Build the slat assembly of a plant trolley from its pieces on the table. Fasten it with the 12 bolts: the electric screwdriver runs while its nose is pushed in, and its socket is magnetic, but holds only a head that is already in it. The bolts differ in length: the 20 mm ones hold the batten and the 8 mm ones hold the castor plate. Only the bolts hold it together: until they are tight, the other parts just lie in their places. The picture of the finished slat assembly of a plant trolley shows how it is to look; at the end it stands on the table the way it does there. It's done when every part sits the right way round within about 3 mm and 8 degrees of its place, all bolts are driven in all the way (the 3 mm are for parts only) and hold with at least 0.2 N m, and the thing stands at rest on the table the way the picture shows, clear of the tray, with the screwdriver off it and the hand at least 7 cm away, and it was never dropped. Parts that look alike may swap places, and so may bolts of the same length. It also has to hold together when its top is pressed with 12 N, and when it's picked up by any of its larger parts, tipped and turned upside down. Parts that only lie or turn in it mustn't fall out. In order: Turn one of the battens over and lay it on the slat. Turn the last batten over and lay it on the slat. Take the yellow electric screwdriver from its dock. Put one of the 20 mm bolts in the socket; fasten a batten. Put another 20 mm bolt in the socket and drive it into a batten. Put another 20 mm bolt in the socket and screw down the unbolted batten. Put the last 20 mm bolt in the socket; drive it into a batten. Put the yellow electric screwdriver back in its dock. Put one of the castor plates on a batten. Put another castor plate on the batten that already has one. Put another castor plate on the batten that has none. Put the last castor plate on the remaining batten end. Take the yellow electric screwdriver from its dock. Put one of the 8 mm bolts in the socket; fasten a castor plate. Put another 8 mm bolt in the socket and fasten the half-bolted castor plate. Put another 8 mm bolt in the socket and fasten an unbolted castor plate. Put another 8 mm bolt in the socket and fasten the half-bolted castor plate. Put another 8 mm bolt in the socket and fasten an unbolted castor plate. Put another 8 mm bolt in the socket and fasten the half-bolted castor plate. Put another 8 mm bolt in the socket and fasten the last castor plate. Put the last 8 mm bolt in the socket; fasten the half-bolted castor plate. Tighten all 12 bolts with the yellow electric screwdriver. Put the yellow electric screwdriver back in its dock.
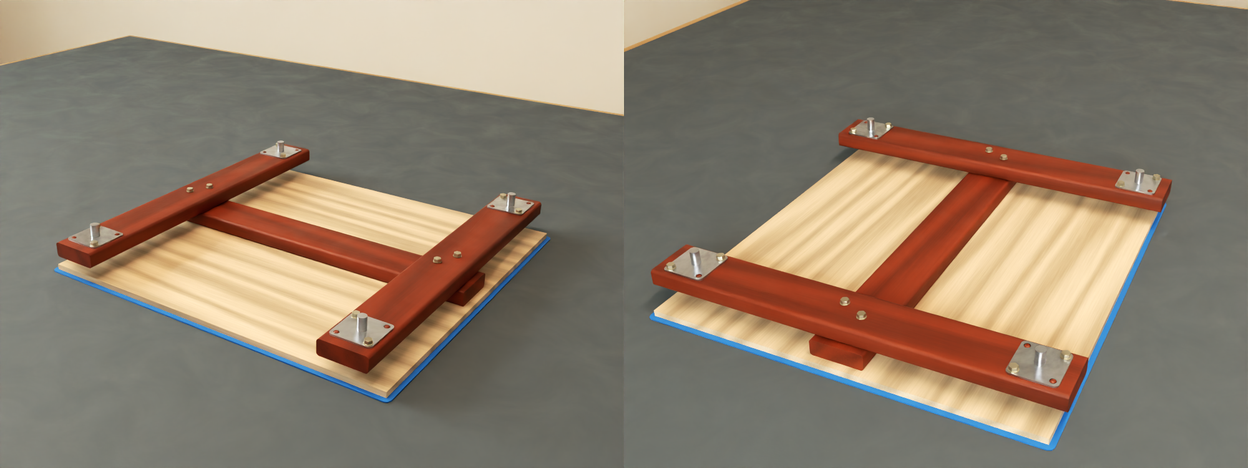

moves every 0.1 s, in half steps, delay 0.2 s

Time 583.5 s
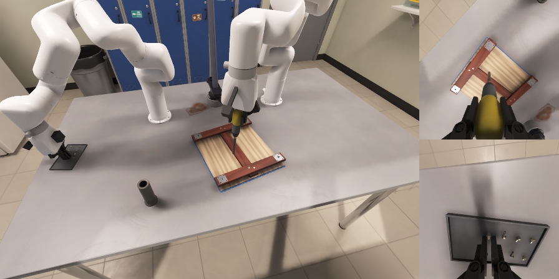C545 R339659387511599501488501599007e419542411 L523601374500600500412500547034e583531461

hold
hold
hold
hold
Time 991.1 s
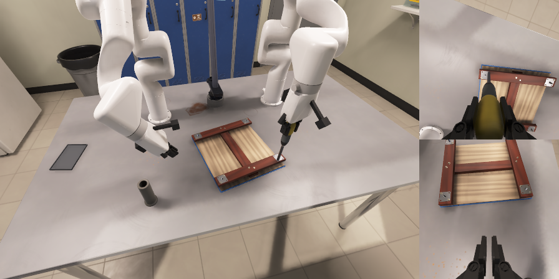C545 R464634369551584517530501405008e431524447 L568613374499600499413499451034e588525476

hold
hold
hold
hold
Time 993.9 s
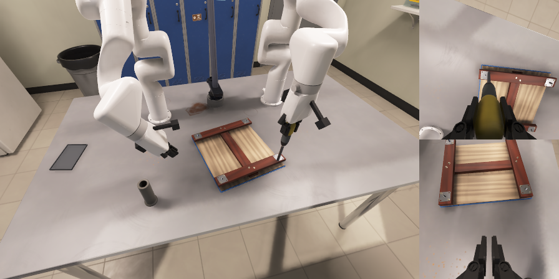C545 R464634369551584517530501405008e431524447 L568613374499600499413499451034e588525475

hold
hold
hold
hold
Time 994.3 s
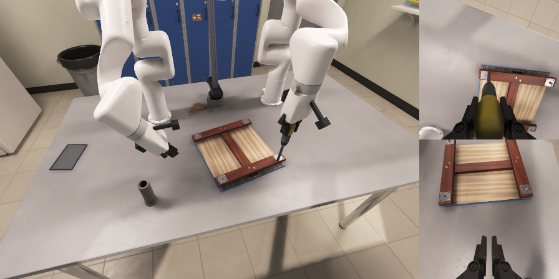C545 R464634369551584517530501405008e431524447 L568613374499600499413499451034e588525475

hold
hold
hold
hold
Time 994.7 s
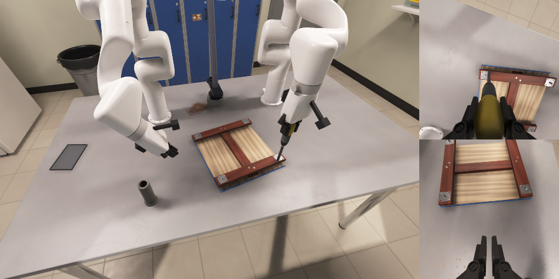C545 R464634369551584517530501405008e431524447 L568613374499600499413499451034e588525475

hold
hold
hold
hold
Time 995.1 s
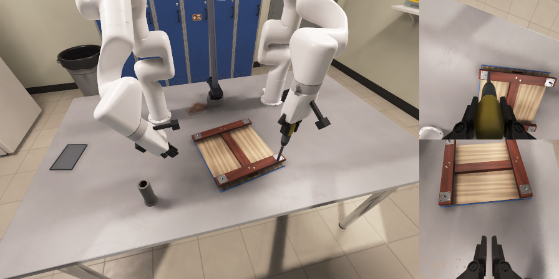C545 R464634369551584517530501405008e431524447 L568613374499600499413499451034e588525475

hold
hold
hold
hold
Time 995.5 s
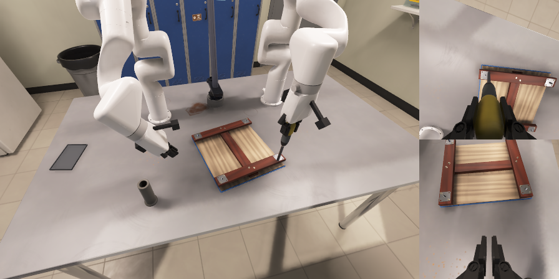C545 R464634369551584517530501405008e431524447 L568613374499600499413499451034e588525475

hold
hold
hold
hold
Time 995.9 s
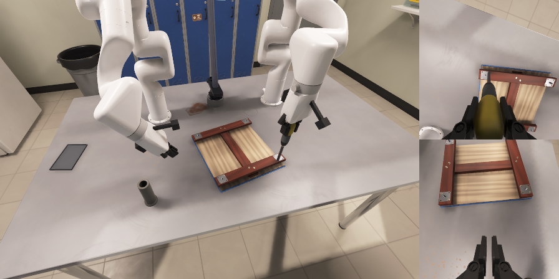C545 R464634369551584517530501405008e431524447 L568613374499600499413499451034e588525475

hold
hold
hold
hold
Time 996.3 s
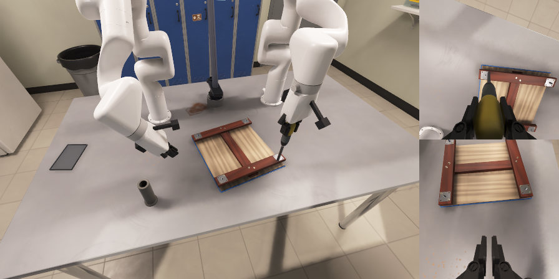C545 R464634369551584517530501405008e431524447 L568613374499600499413499451034e588525475

hold
hold
hold
hold
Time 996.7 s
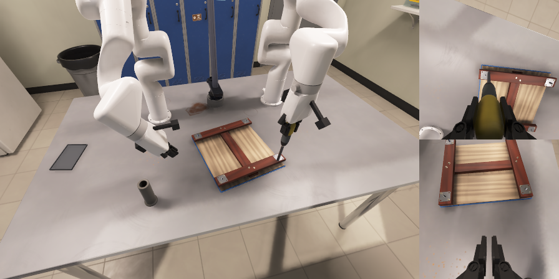C545 R464634369551584517530501405008e431524447 L568613374499600499413499451034e588525475

hold
hold
hold
hold
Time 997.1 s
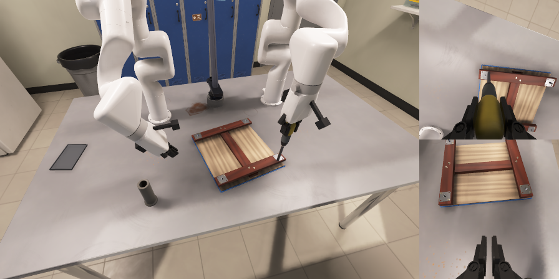C545 R464634369551584517530501405008e431524447 L568613374499600499413499451034e588525475

hold
hold
hold
hold
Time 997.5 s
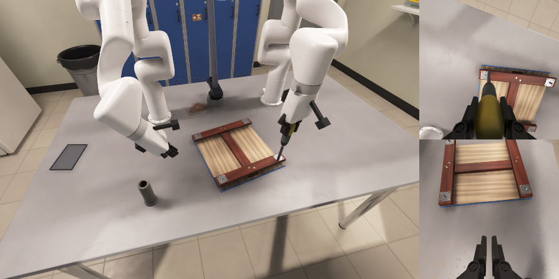C545 R464634369551584517530501405008e431524447 L568613374499600499413499451034e588525475

hold
L499508502
L499506502
L499500502
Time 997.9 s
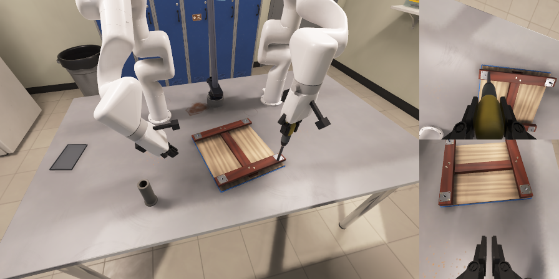C545 R464634369551584517530501405008e431524447 L568613374499600499413499451034e588525475

L499496502
L498490499
L498484499
L499478502
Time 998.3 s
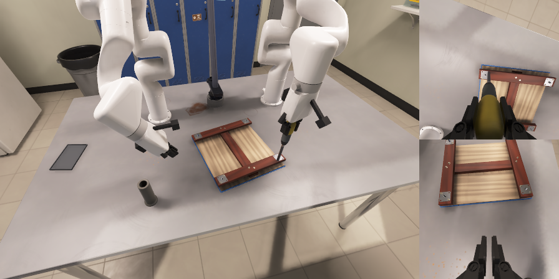C545 R464634369551584517530501405008e431524447 L568612374499600499413499451034e588525476

L502474507
L507484519
L512492532
L513498535
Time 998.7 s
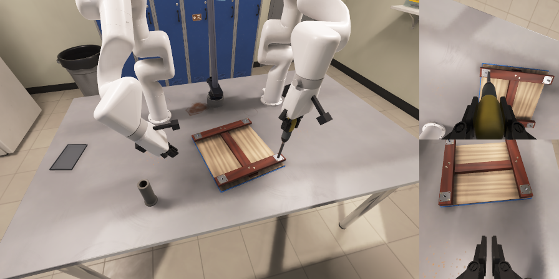C545 R464634369551584517530501405008e431524447 L569609375499600500413499451034e588525477

L513504528
L508508517
L502508507
L499504502
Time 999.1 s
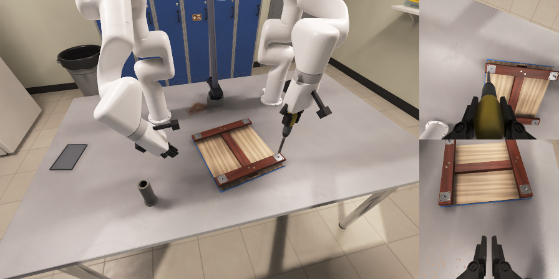C545 R464634369551584517530501405008e431524447 L571609382499600500413499451034e590524484

hold
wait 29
L501500498
hold
L502502499
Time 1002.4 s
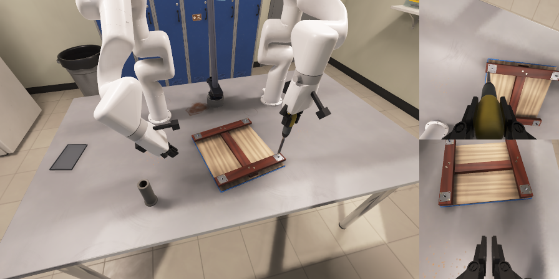C545 R464634369551584517530501405008e431524447 L571610382499600500413499451034e590524484

L502502499
hold
L500502500
L499502498
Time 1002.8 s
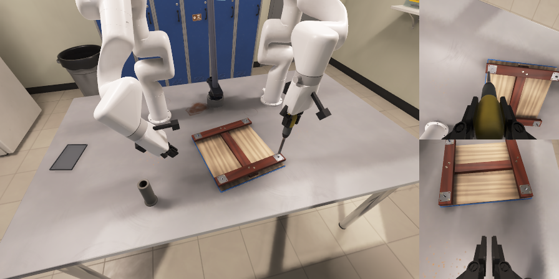C545 R464634369551584517530501405008e431524447 L572611382499600500413499451034e590524484

hold
hold
L502498499
L504498501
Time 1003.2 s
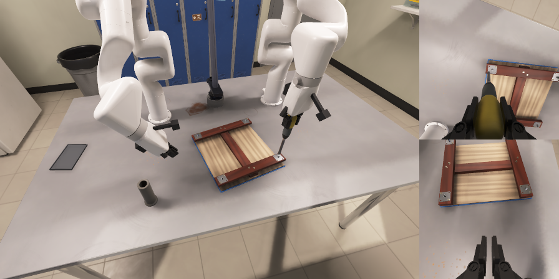C545 R464634369551584517530501405008e431524447 L572612382499600500413499451034e590524483

L503498503
L499500504
L496500501
L496500499
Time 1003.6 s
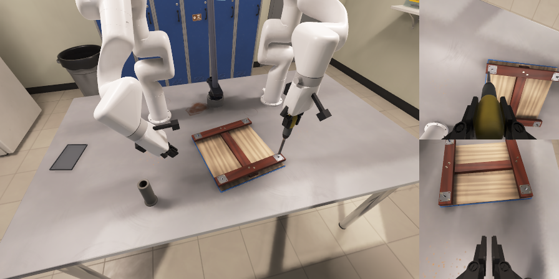C545 R464634369551584517530501405008e431524447 L572612382498600499413498451034e590524484

L499500498
L502500499
L504500501
L503502503
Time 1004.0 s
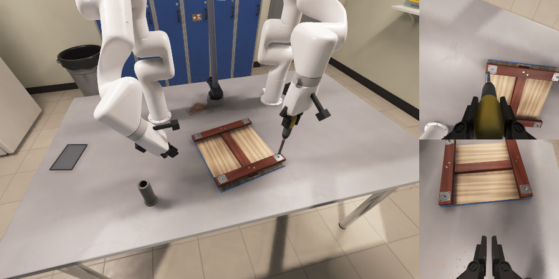C545 R464634369551584517530501405008e431524447 L572612382499600500413499451034e590524483

L501504504
L499508504
L499514504
L499516502
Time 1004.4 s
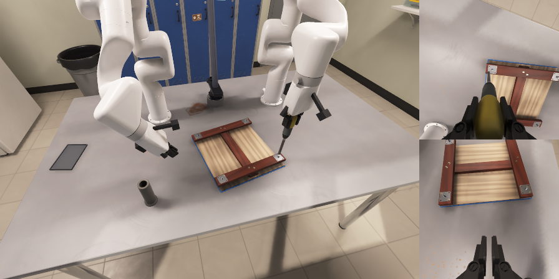C545 R464634369551584517530501405008e431524447 L572612382498600499413498451034e590524484

L499516502
hold
L501514502
hold
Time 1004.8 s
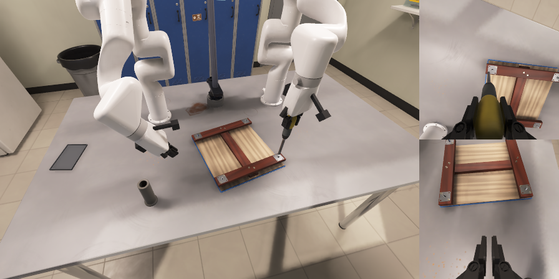C545 R464634369551584517530501405008e431524447 L572613382499600500413499451034e590524483

hold
hold
hold
hold
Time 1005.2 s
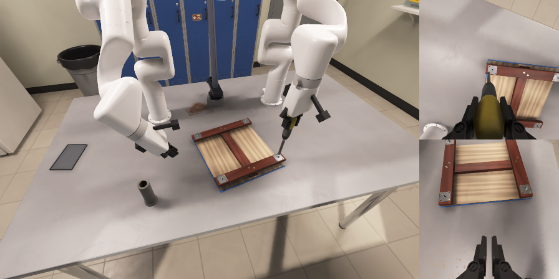C545 R464634369551584517530501405008e431524447 L572613382499600500413499451034e590524483

hold
hold
hold
hold
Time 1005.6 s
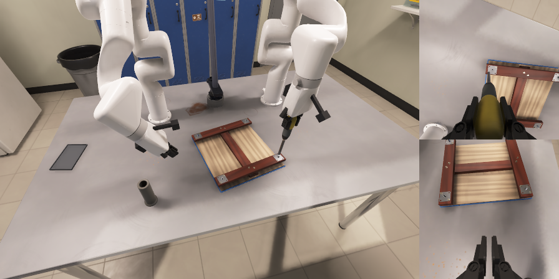C545 R464634369551584517530501405008e431524447 L572613382499600500413499451034e590524483

hold
hold
hold
hold
